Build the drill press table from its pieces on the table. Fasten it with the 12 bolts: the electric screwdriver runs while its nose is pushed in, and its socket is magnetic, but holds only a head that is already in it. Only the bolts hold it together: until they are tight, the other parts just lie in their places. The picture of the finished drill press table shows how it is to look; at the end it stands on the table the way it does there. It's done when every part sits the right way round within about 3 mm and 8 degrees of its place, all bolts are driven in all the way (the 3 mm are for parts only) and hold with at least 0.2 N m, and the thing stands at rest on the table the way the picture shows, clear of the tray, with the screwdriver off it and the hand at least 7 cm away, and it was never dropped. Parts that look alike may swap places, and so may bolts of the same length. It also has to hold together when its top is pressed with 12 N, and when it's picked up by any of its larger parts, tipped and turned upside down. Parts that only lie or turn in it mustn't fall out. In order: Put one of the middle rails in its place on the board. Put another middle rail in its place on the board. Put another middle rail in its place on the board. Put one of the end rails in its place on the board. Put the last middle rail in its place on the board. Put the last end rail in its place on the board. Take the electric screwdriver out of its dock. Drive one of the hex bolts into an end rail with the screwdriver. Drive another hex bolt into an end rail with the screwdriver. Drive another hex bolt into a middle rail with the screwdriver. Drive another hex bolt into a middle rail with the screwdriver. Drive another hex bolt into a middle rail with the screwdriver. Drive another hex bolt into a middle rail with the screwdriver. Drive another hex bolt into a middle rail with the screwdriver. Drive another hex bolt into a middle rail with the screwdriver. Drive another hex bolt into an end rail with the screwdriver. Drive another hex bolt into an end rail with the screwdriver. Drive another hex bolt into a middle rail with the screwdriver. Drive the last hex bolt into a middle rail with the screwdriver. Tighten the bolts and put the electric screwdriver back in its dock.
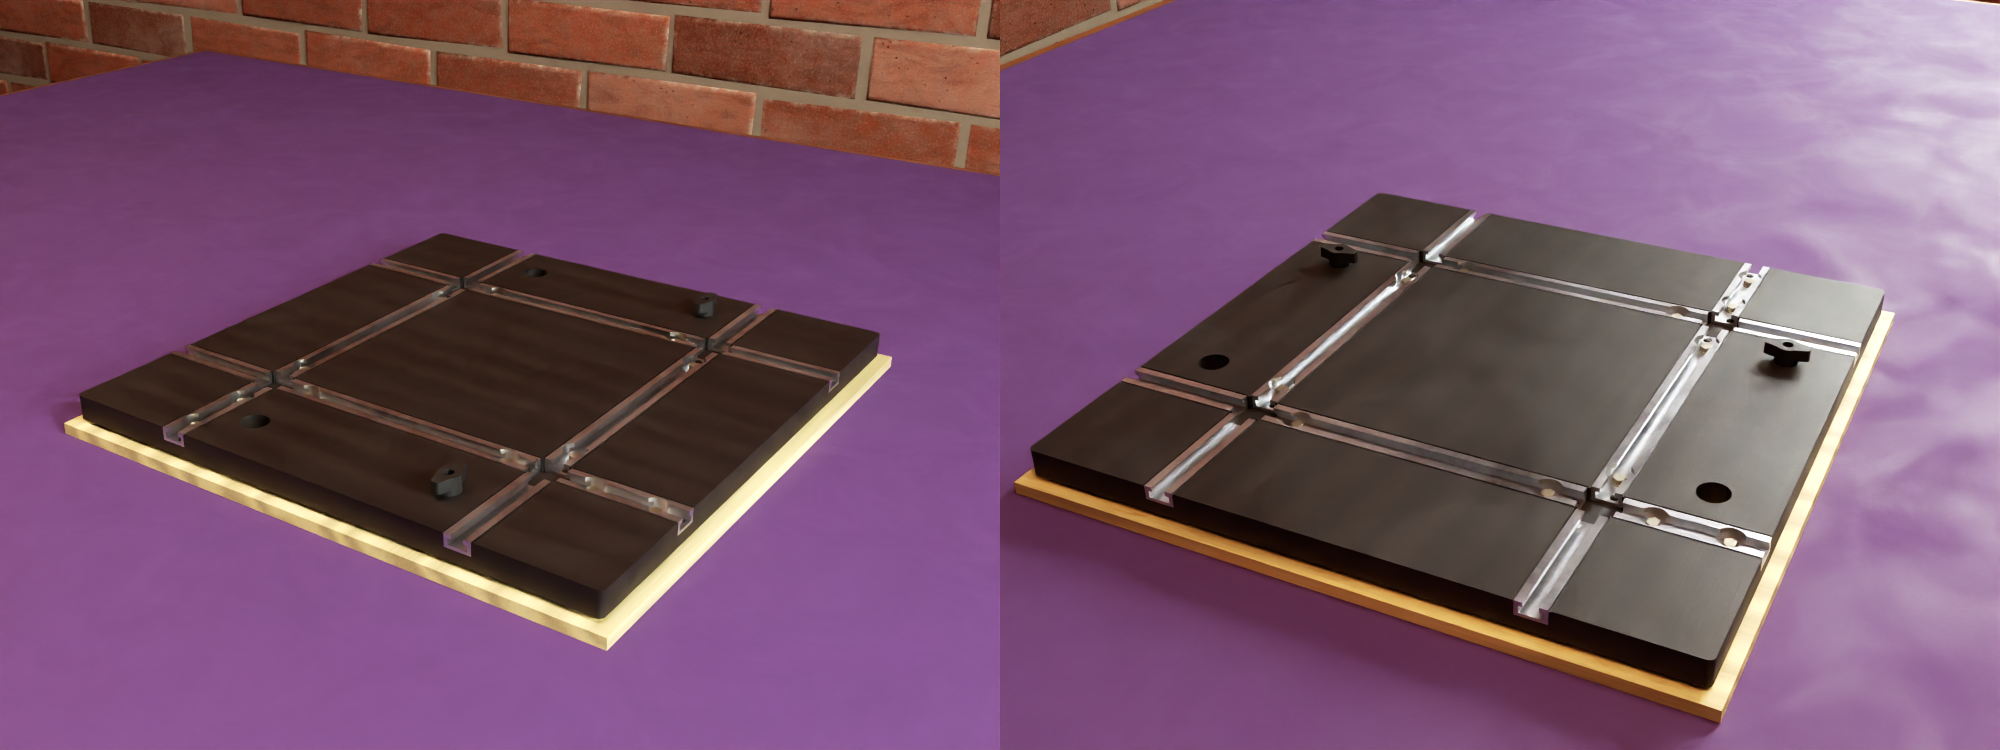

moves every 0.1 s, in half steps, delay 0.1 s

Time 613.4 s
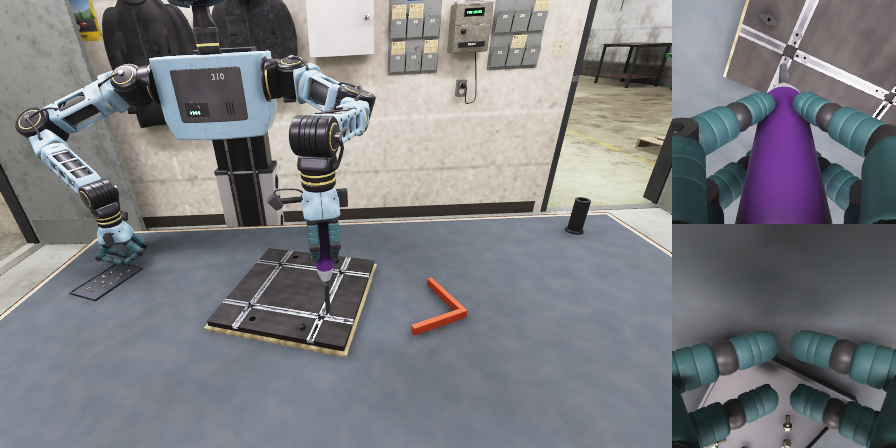C527 R344634466498600506599501516006t519489609i519511609m481511609r481489609e291544507 L490589395500600500487500599010t519513629i519487629m481489629r481511629e509535469

Li506519490m506513494r506488494
Li506519490m506513494r506488494
Li506519490m506513494r506488494
Li506519490m506513494r506488494
Li506519490m506513494r506488494
Li506519490m506513494r506488494
Li506519490m506513494r506488494
Li506519490m506513494r506488494
Li506519490m506513494r506488494
Li506519490m506513494r506487494
Li506519490m506513494r506487494
Li506519490m506513494r506488494
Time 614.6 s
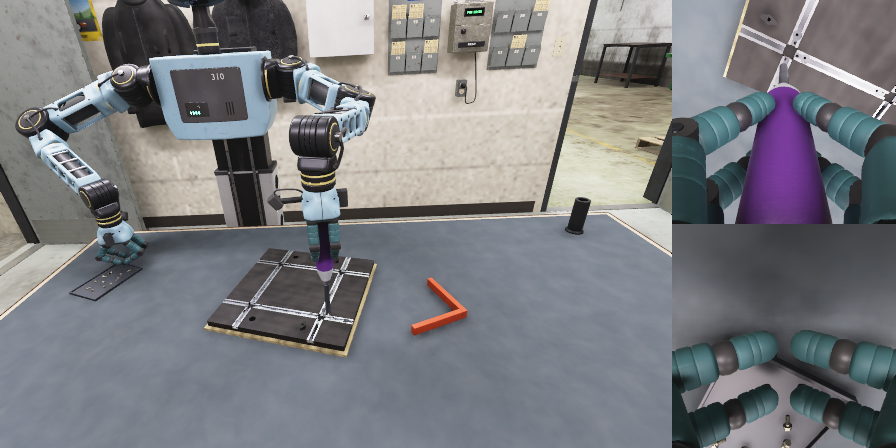C527 R344634466498600506599501516006t519489609i519511609m481511609r481489609e291544507 L490589395500600500487500599010t519513629i519487629m481489629r481510629e509535469

Li506519490m506513494r506488494
Li506519490m506513494r506488494
Li506519490m506513494r506487494
Li506519490m506513494r506487494
Li506519490m506513494r506488494
Li506519490m506513494r506488494
Li506519490m506513494r506488494
Li506519490m506513494r506487494
Li506519490m506513494r506487494
Li506519490m506513494r506488494
Li506519490m506513494r506488494
Li506519490m506513494r506488494
Li506519490m506513494r506487494
Li506519490m506513494r506487494
Li506519490m506513494r506488494
Li506519490m506513494r506488494
Li506519490m506513494r506488494
Li506519490m506513494r506487494
Li506519490m507513494r506487494
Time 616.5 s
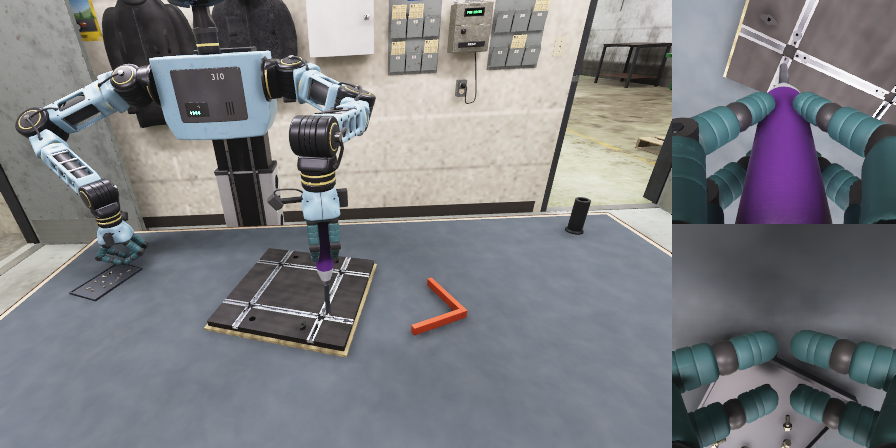C527 R344634466498600506599501516006t519489609i519511609m481511609r481489609e291544507 L490589395500600500487500599010t519513629i519487629m481489629r481510629e509535469

Li506519490m507513494r506488494
Li506519490m507513494r506488494
Li506519490m507513494r506487494
Li506519490m507513494r506487494
Li506519490m507513494r506488494
Li506519490m507513494r506488494
Li506519490m507513494r506487494
Li506519490m507513494r506487494
Li506519490m507513494r506487494
Li506519490m507513494r506488494
Li506519490m507513494r506488494
Li506519490m507513494r506488494
Li506519490m507513494r506487494
Li506519490m507513494r506487494
Li506519490m507513494r506488494
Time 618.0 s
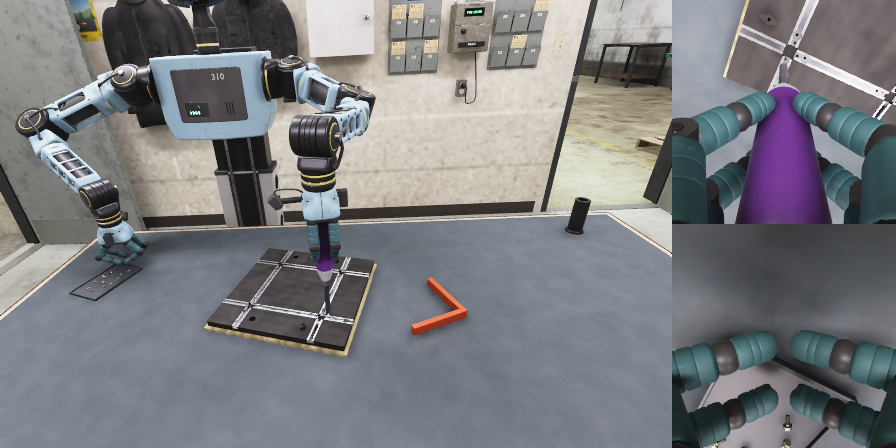C527 R344634466498600506599501516006t519489609i519511609m481511609r481489609e291544507 L490589395500600500487500599010t519513629i519487629m481489629r481510629e509535469

Li506519490m507513494r506488494
Li506519490m507513494r506487494
Li506519490m507513494r506487494
Li506519490m507513494r506488494
Li506519490m507513494r506488494
Li506519490m507513494r506487494
Li506519490m507513494r506487494
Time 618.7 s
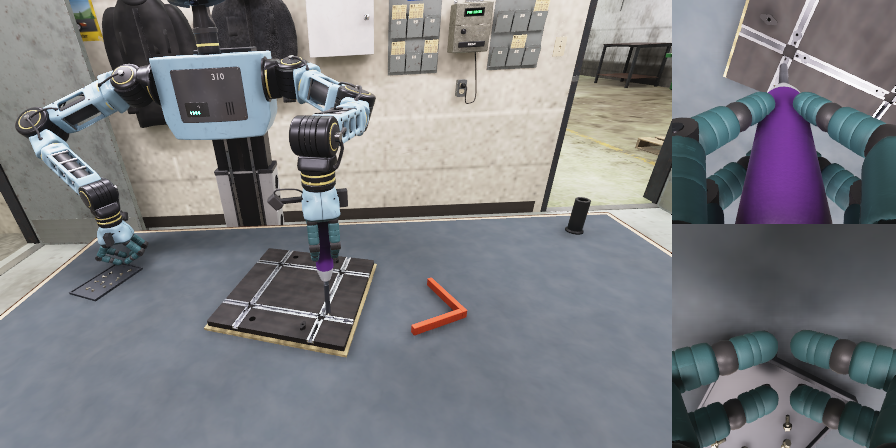C527 R344634466498600506599501516006t519489609i519511609m481511609r481489609e291544507 L490589395500600500487500599010t519513629i519487629m481489629r481510629e509535469

Li506519490m507513494r506487494
Li506519490m507513494r506488494
Li506519490m507513494r506488494
Li506519490m507513494r506487494
Li506519490m507513494r506487494
Li506519490m507513494r506487494
Li506519490m507513494r506488494
Li506519490m507513494r506488494
Li506519490m507512494r506487494
Li506519490m507512494r506487494
Li506519490m507513494r506488494
Li506519490m507513494r506488494
Li506519490m507512494r506488494
Li506519490m507512494r506487494
Li506519490m507512494r506487494
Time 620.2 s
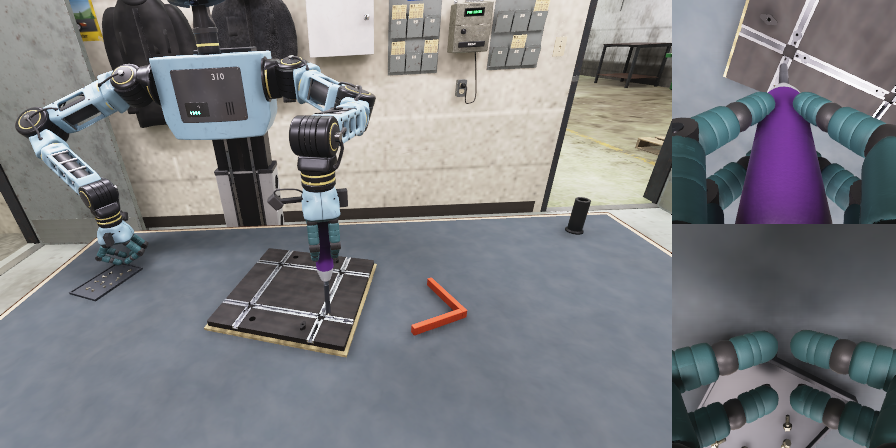C527 R344634466498600506599501516006t519489609i519511609m481511609r481489609e291544507 L490589395500600500487500599010t519513629i519487629m481489629r481510628e509535469

Li506519490m507513494r506488494
Li506519490m507512494r506488494
Li506519490m507512494r506488494
Li506519490m507512494r506487494
Li506519490m507512494r506487494
Li506519490m507512494r506488494
Li506519490m507512494r506488494
Li506519490m507512494r506488494
Li506519490m507512494r506487494
Li506519490m507512494r506487494
Li506519490m507512494r506488494
Li506519490m507512494r506488494
Li506519490m507512494r506488494
Li506519490m507512494r506487494
Li506519490m507512494r506487494
Li506519490m507512494r506488494
Li506519490m507512494r506488494
Li506519490m507512494r506487494
Li506519490m507512494r506487494
Li506519490m507512494r506487494
Li506519490m507512494r506488494
Li506519490m507512494r506488494
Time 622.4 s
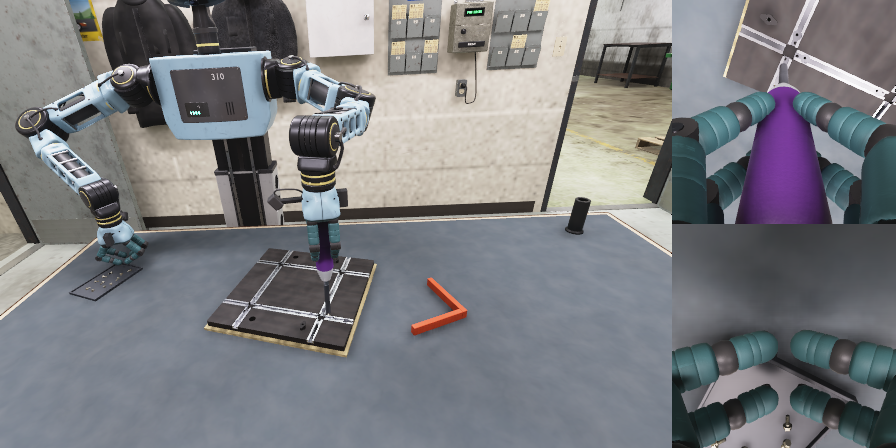C527 R344634466498600506599501516006t519489609i519511609m481511609r481489609e291544507 L490589395500600500487500599010t519513629i519487629m481489629r481510629e509535469

Li506519490m507512494r506488494
Li506519490m507512494r506487494
Li506519490m507512494r506487494
Li506519490m507512494r506488494
Li506519490m507512494r506488494
Li506519490m507512494r506487494
Li506519490m507512494r506487494
Li506519490m507512494r506487494
Li506519490m507512495r506488494
Li506519490m507512495r506488494
L500498502i506519490m507512494r506487494
L505506503i506519490m507512494r506487494e498496498
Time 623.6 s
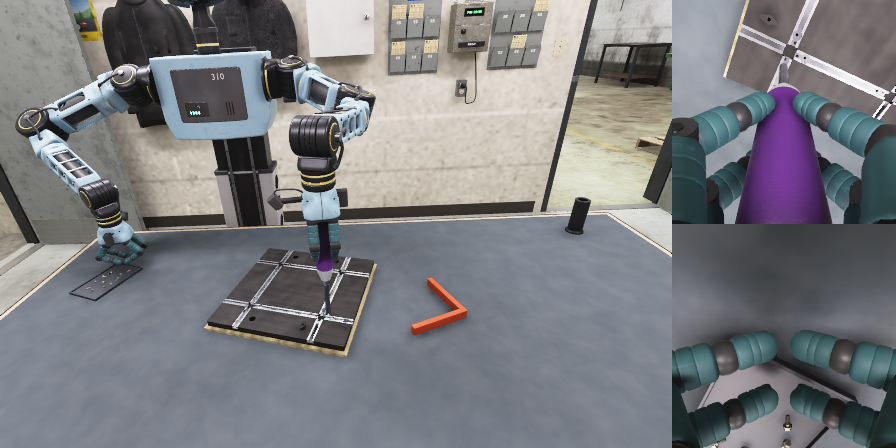C527 R344634466498600506599501516006t519489609i519511609m481511609r481489609e291544507 L490589395500600500487500599010t519513629i519487629m481489629r481510628e509535469

L509514504i506519490m507512494r506488494
L509514504i506519490m507512494r506488494
L505510503i506519490m507512494r506487494
L502504502i506519490m507512494r506487494
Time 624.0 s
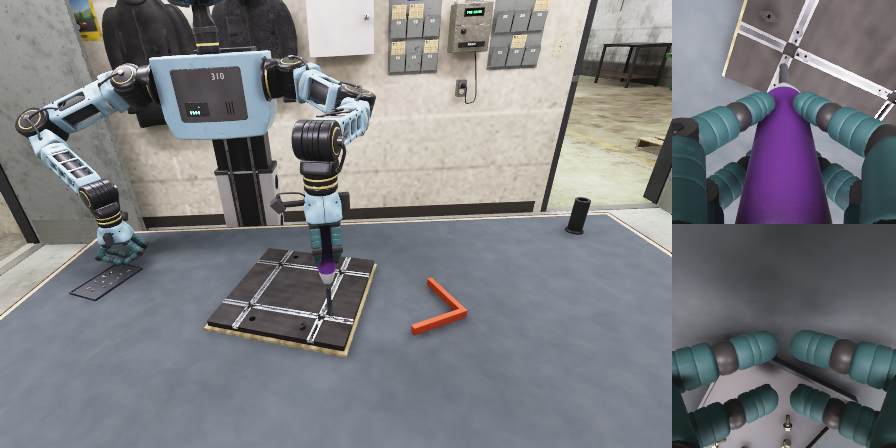C527 R344634466498600506599501516006t519489609i519511609m481511609r481489609e291544507 L491591395500600500487500599010t519513629i519487629m481489629r481510628e510535470

L500502502i506519490m507512495r506488494
Li506519490m507512495r506488494
L499500504i506519490m507512494r506487494
L499500504i506519490m507512494r506487494
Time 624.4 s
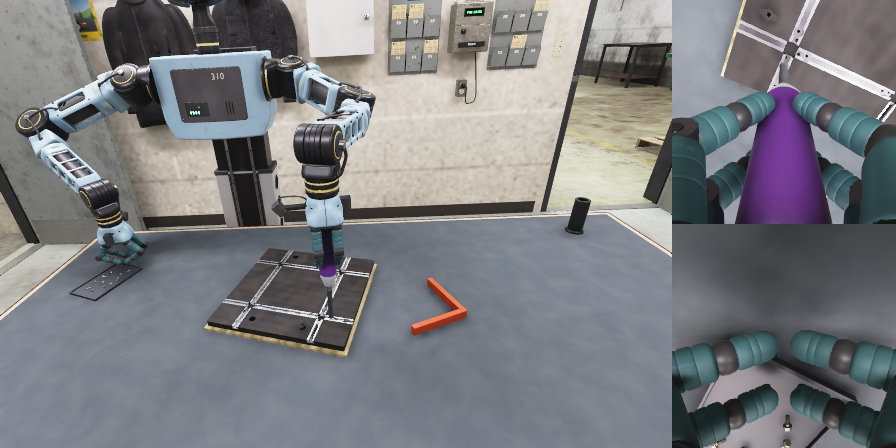C527 R344634466498600506599501516006t519489609i519511609m481511609r481489609e291544507 L491592395500600500487500599010t519513629i519487629m481489629r481510628e510535470

L499500504i506519490m507512494r506488494
L500500502i506519490m507512494r507488494
L500500502i506519490m507512494r507487494
L500500502i506519490m507512494r507487494
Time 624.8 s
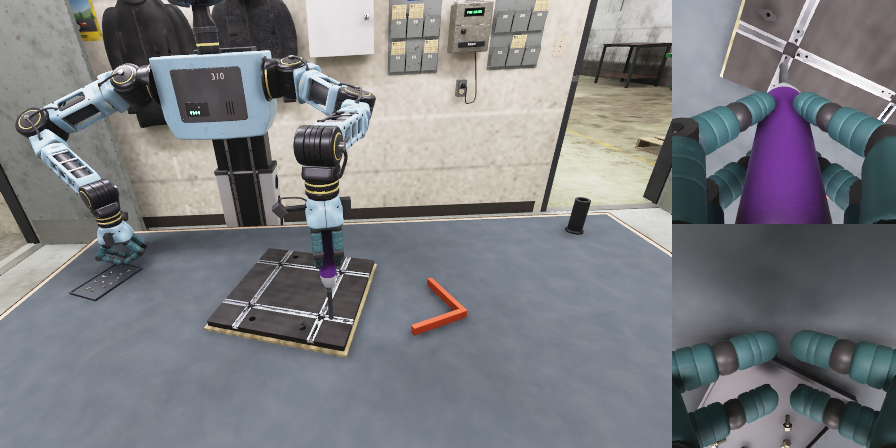C527 R344634466498600506599501516006t519489609i519511609m481511609r481489609e291544507 L491593395500600500487500599010t519513629i519487629m481489629r481510628e510536470

L499500504i506519490m507512494r507488494
L499500504i506519490m507512494r507488494
L500500502i506519490m507512495r507487494
L500500502i506519490m507512495r507487494
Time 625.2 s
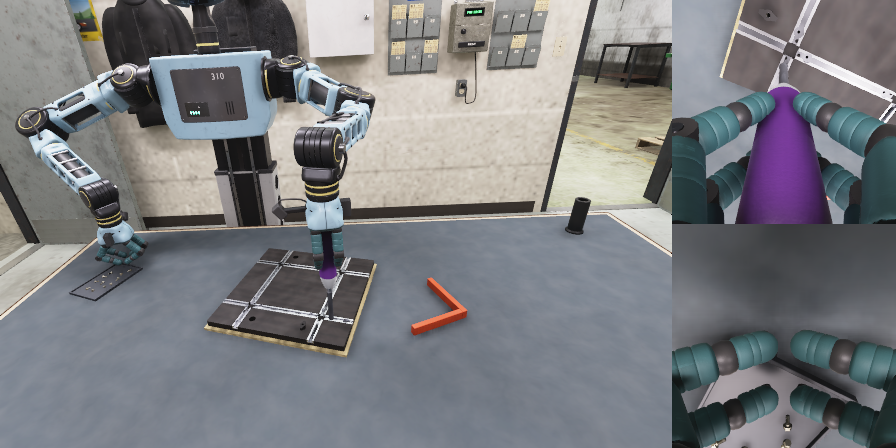C527 R344634466498600506599501516006t519489609i519511609m481511609r481489609e291544507 L491593395500600500487500599010t519513629i519487629m481489629r481510628e510536470

Li506519490m507512495r507488494
Li506519490m507512494r507488494
Li506519490m507512494r507488494
Li506519490m507512494r507488494
L502502502i506519490m507512494r507488494
Li506519490m507512495r507488494
Li506519490m507512495r507488494
Li506519491m507512495r507488494
Li506519490m507512494r507488494
Li506519490m507512494r507488494
Li506519490m507512494r507488494
Li506519491m507512495r507488494
Li506519491m507512495r507488494
Li506519490m507512495r507488494
Li506519490m507512494r507488494
Li506519490m507512494r507488494
Li506519490m507512494r507488494
Li506519490m507512495r507488494
Li506519490m506512495r507488494
Li506519491m506512495r507488494
Li506519490m506512494r507488494
Li506519490m506512494r507488494
Li506519490m506512494r507488494
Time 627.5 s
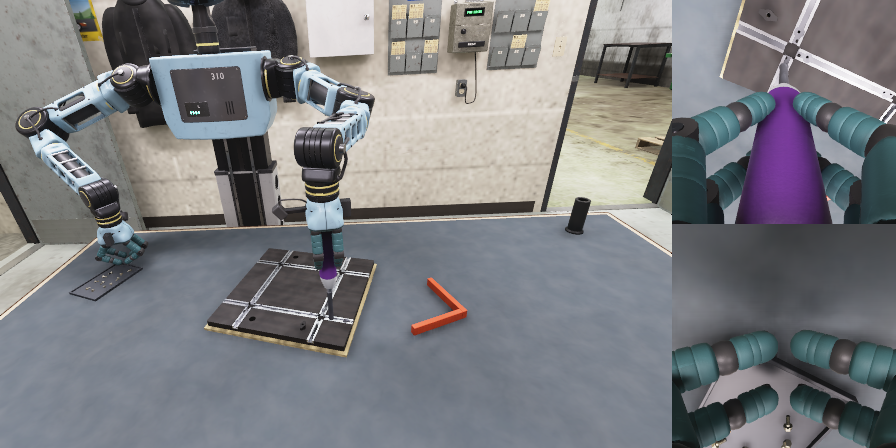C527 R344634466498600506599501516006t519489609i519511609m481511609r481489609e291544507 L491593395500600500487500599010t519513629i519487628m481489629r481510628e509536469

Li506519490m506512495r507488494
Li506519490m506512495r507488494
Li506519490m506512495r507488494
Li506519490m506512494r507488494
Li506519490m506512494r507488494
Li506519490m506512494r507488494
Li506519490m506512495r507488494
Li506519490m506512495r507488494
Li506519490m506512495r507488494
Li506519490m506512494r507488494
Li506519490m506512494r507488494
Li506519490m506512494r507488494
Li506519490m506512495r507488494
Li506519490m506512495r507488494
Li506519490m506512495r507488494
Li506519491m506512495r507488494
Li506519490m506512494r507488494
Li506519490m506512494r507488494
Li506519490m506512494r507488494
Li506519490m506512495r507488494
Li506519490m506512495r507488494
L500504502i506519490m506512495r507488494
L500508502i506519491m506512495r507488494
L500510502i506519490m506512494r507488494
L500510502i506519491m506512495r507488495
L500510502i506519491m506512495r507488495
L502510502i506519491m506512495r507488495
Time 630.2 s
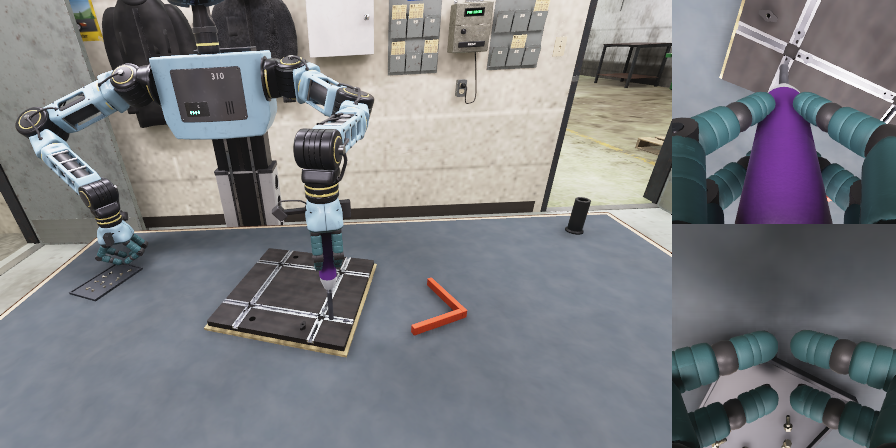C527 R344634466498600506599501516006t519489609i519511609m481511609r481489609e291544507 L491594395500600500487500599010t519513629i519487628m481489629r481510628e509536469

L502510502i506519490m506512495r507488494
L502510502i506519490m506512495r507488494
L502510502i506519490m506512495r507488494
Li506519491m506512495r507488495
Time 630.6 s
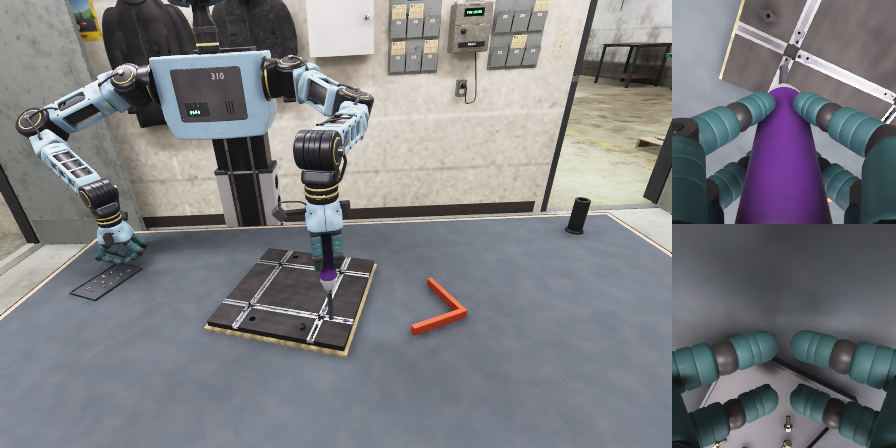C527 R344634466498600506599501516006t519489609i519511609m481511609r481489609e291544507 L491595395501600500487500599010t519513629i519487628m481489629r481510628e509537469

Li506519491m506512495r507488495
Li506519491m506512495r507488495
Lt499489495i506519491m506512495r507488495
Li506519491m506512495r507488495
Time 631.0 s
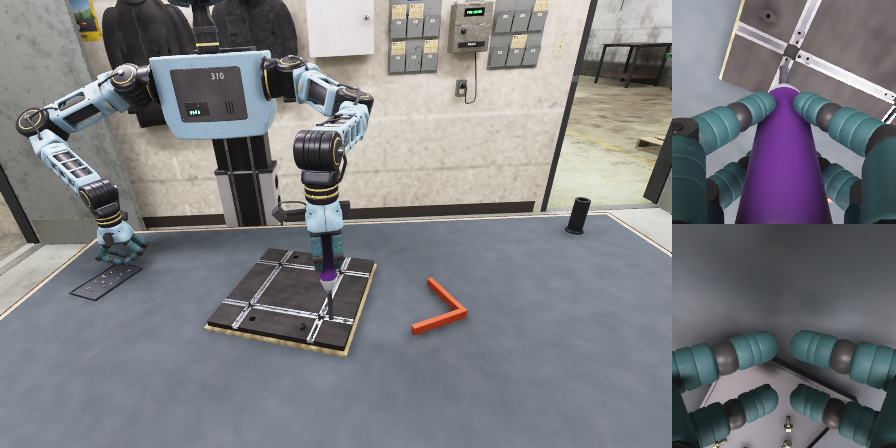C527 R344634466498600506599501516006t519489609i519511609m481511609r481489609e291544507 L491595395501600500487501599010t519513629i519487628m481490629r481510628e509537469

Li506519491m506512495r507488494
L502510502i506519491m506512495r507488494
Li506519490m506512494r507488494
Li506519491m506512495r507488495
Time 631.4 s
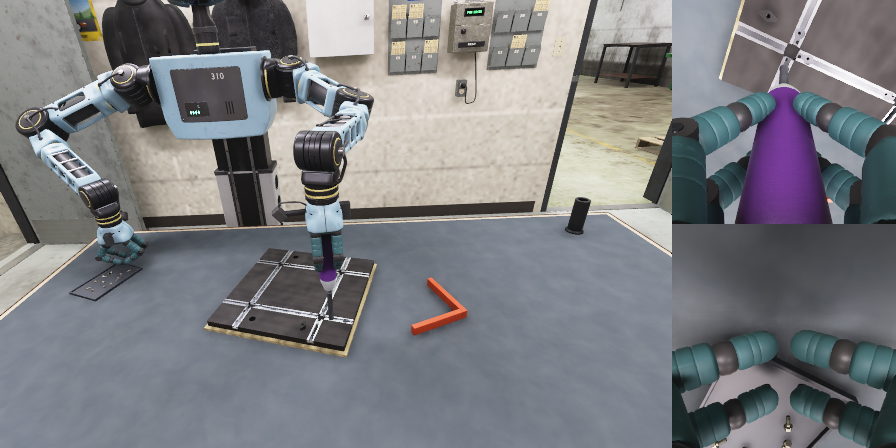C527 R344634466498600506599501516006t519489609i519511609m481511609r481489609e291544507 L491595395501600500487500599010t519513629i519487628m481490629r481510628e509537469

Li506519491m506512495r507488495
Li506519490m506511495r507488494
Li506519490m506512495r507488494
Li506519490m506512495r507488494
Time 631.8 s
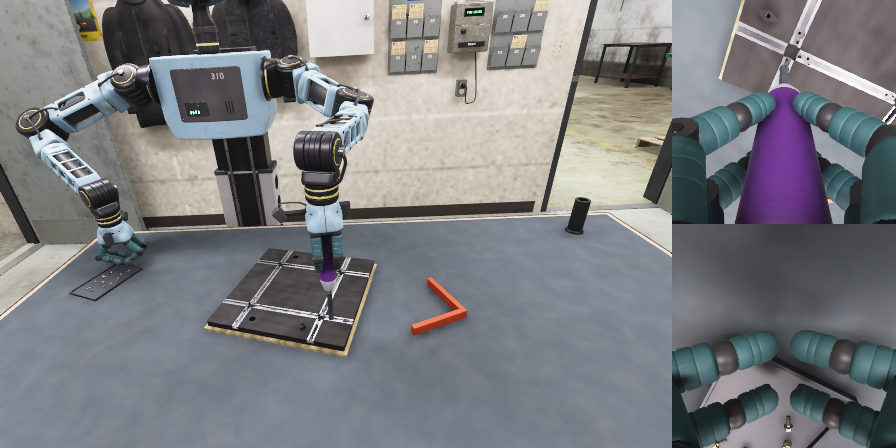C527 R344634466498600506599501516006t519489609i519511609m481511609r481489609e291544507 L491595395501600500487501599010t519513629i519487628m481490629r481510628e509537469

Li506519491m506512495r507488495
Li506519491m506512495r507488495
Li506519491m506512495r507488495
Li506519490m506512495r507488494
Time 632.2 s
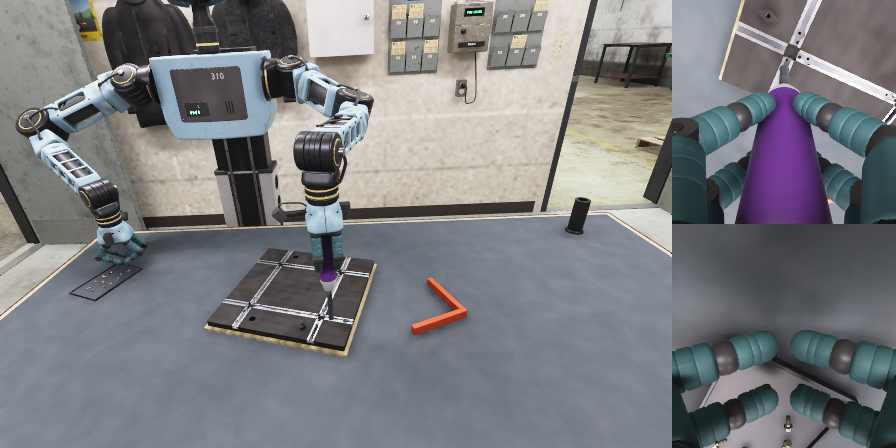C527 R344634466498600506599501516006t519489609i519511609m481511609r481489609e291544507 L491595395500600500487501599010t519513629i519487628m481490629r481510628e509537469

Li506519490m506512495r507488494
L500508502i506519490m506512495r507488494
Li506519491m506512495r507488495
Li506519491m506512495r507488495
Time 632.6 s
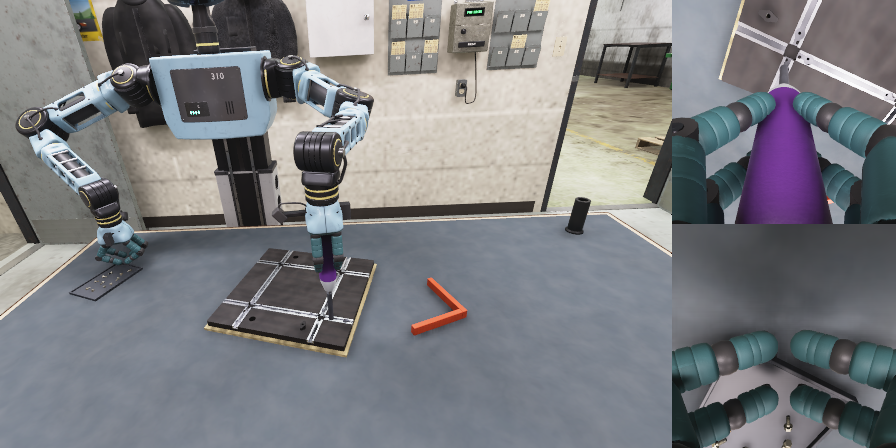C527 R344634466498600506599501516006t519489609i519511609m481511609r481489609e291544507 L491595395500600500487500599010t519513629i519487628m481490629r481510628e509537469

Li506519491m506512495r507488495
L502506502i506519491m506512495r507488495
Lt499491496i500517492m500514492r500484492
Li500517493
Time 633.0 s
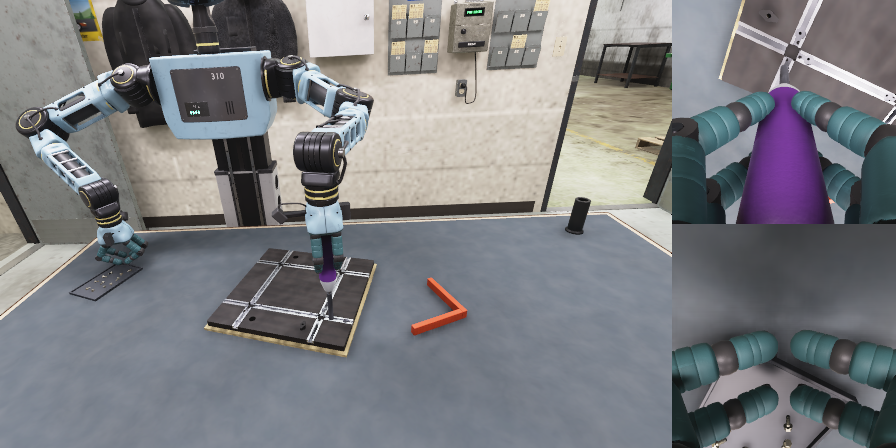C527 R344634466498600506599501516006t519489609i519511609m481511609r481489609e291544507 L491595395501600499487501599009t519512628i519487628m481491629r481511629e509537469

Lr500486493
hold
hold
hold
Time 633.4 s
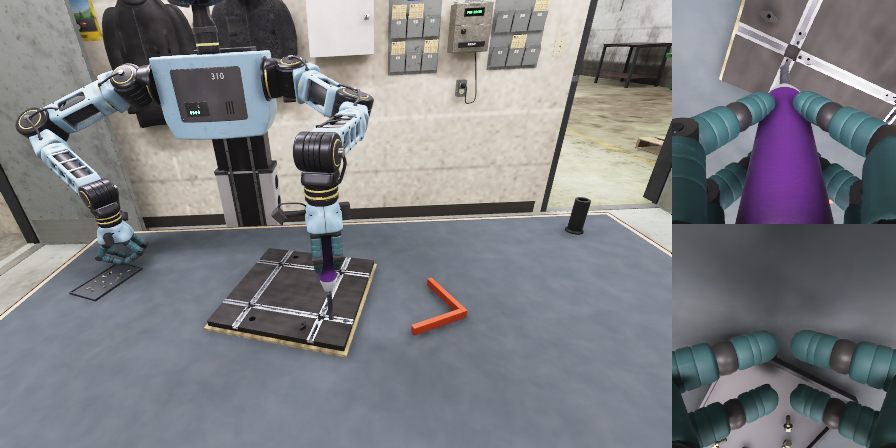C527 R344634466498600506599501516006t519489609i519511609m481511609r481489609e291544507 L491595395501600499487501599010t519513628i519487629m481491628r481510628e509537469

hold
Lt499492497i500514494m500512494r500490495
Lt499495499i500509497m500507497r500495498
Lt499497500i500505499m500503499r500498500
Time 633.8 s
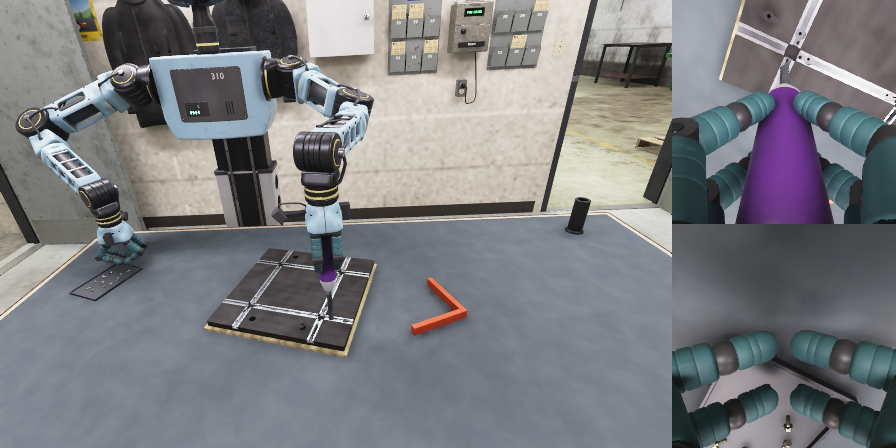C527 R344634466498600506599501516006t519489609i519511609m481511609r481489609e291544507 L491595395501600499487501599010t519513628i519487629m481491628r481510628e509537469

Lt499499500i500502499m500501499r500501500
Lt499500500i500501500m500499500r500502500
Li500500501m500498500r500503501
Lt499501501i500499501m500497501r500504502
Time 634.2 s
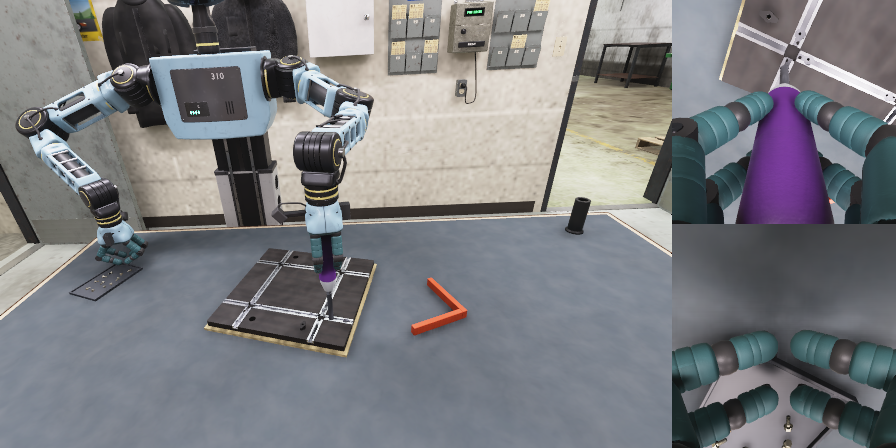C527 R344634466498600506599501516006t519489609i519511609m481511609r481489609e291544507 L491595395501600499487501599012t519514629i519486629m481489629r481512629e509537469

Li500498501m500497501r500505502
Lt499501501m500496502
hold
Lt500501500m500496501r500506501
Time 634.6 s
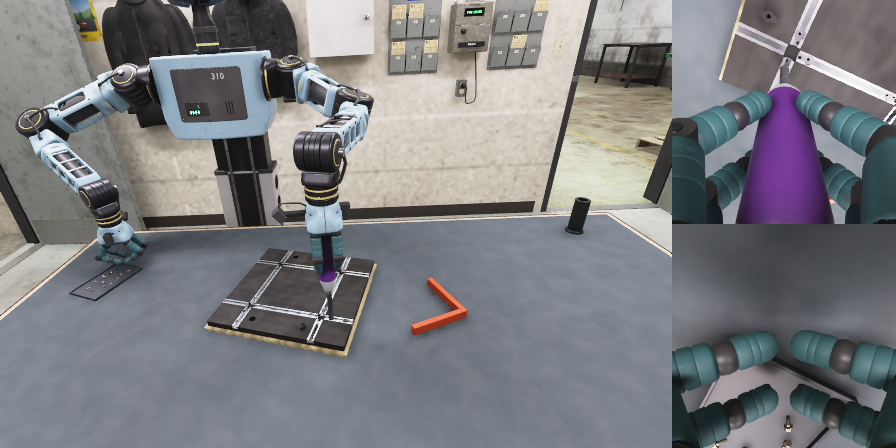C527 R344634466498600506599501516006t519489609i519511609m481511609r481489609e291544507 L491595395500600500487501599014t519515630i519484630m481488629r481512629e509537469

Lt500501500i500498500r500504501
Lm500496501r500501500
Lt500496499i500505498m500503499r500494498
Lt500491497i500514495m500512495r500485494
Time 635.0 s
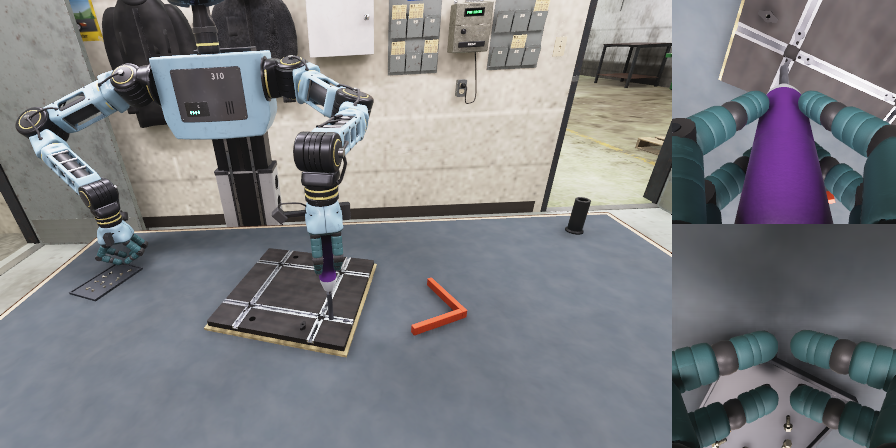C527 R344634466498600506599501516006t519489609i519511609m481511609r481489609e291544507 L491595395500600500487500599017t519516630i519483630m481487629r481517630e509537469

Lt500487495i500520491m500519491r500479491
Lr500483492
L502504502t499487495i500519492m500518492r500483493
L502498502
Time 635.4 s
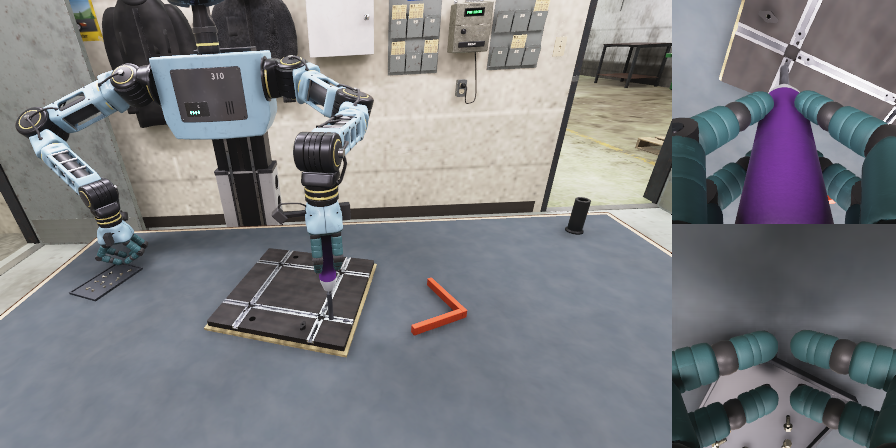C527 R344634466498600506599501516006t519489609i519511609m481511609r481489609e291544507 L491595395500600500487500599012t519514629i519486629m481489629r481512629e509537469

L502490502t499487495
L502480502r500483492
L502468502i500519491m500518491
L502452502
